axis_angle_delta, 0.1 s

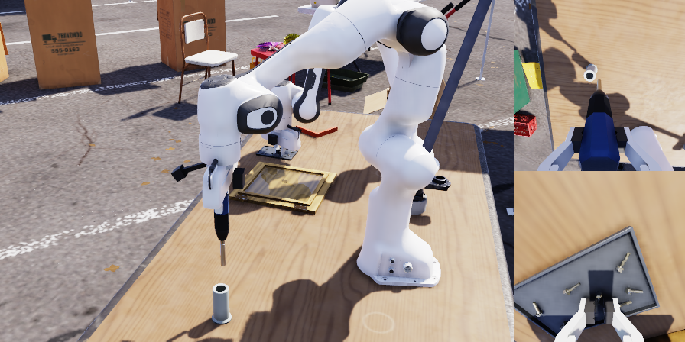R 520 -303 16, 0 0 -100, -84 55 0, 9. L 419 664 303, 1 0 -100, 13 -99 0, 32. Camera 34 1705 901, 25 -87 -43, -96 -28 0

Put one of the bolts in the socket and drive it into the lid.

right position: 0.1 0.0 -0.1; rotation: 0.04 -0.93 -0.36 0.1; gripper: 1.0
left position: 0.5 -5.3 0.7; rotation: 0.00 0.00 -1.00 6.0; gripper: 0.0
